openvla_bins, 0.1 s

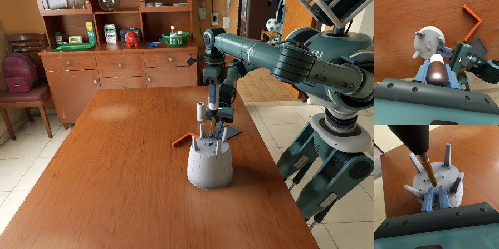R 106 41 1085, -28 87 -40, -94 -15 32, 13. L 97 -97 995, 3 88 48, 35 -46 82, 36. Base. Camera 716, -3 -88 -48

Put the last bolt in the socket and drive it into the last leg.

128 128 128 128 128 128 29 128 128 127 128 128 128 1 128 128 128
